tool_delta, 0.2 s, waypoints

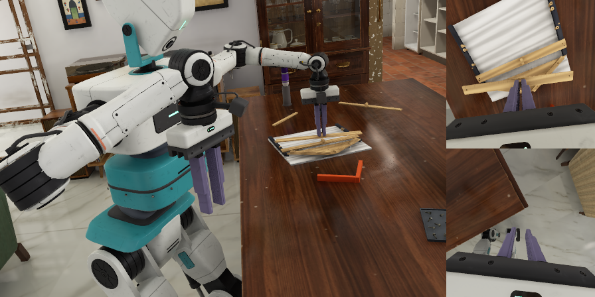R -71 395 720, 0 100 0, -63 0 -78, 27. L 290 578 1490, 0 100 0, 100 0 -5, 7. Base. Camera 663, -5 37 93, 99 13 0

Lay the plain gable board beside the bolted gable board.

R500499500500500500500 L590501500500501476493 B500500500
